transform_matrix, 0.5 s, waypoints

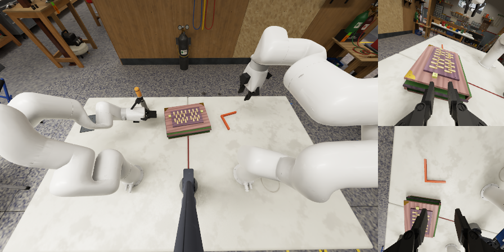R 400 -298 330, 0 1 -100, -94 -34 0, 50. L 409 229 145, 18 -95 -26, -92 -26 29, 25. Camera -91 -1 794, 53 -1 -85, -1 -100 0
right matrix: 0.343 -0.939 0.001 0.400 -0.939 -0.343 0.006 -0.298 -0.005 -0.003 -1.000 0.330; gripper: 0.050
left matrix: 0.346 -0.921 0.182 0.409 -0.188 -0.258 -0.948 0.229 0.919 0.293 -0.262 0.145; gripper: 0.025

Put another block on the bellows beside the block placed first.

right matrix: 0.343 -0.939 0.002 0.400 -0.939 -0.343 0.005 -0.298 -0.004 -0.004 -1.000 0.330
left matrix: 0.788 -0.599 0.144 0.367 -0.231 -0.504 -0.833 0.341 0.571 0.623 -0.535 0.165; gripper: 0.027
